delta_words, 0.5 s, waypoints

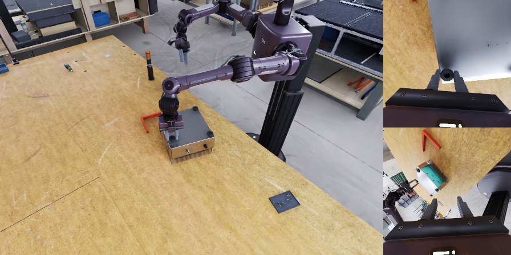R -45 725 1327, 12 66 -74, 41 65 64, 48. L -93 834 783, 0 100 0, 99 0 15, 32. Base. Camera 1748, 0 70 71, 100 0 0

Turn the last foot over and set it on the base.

L right 4 down 7 near 17 close 4 B500500500
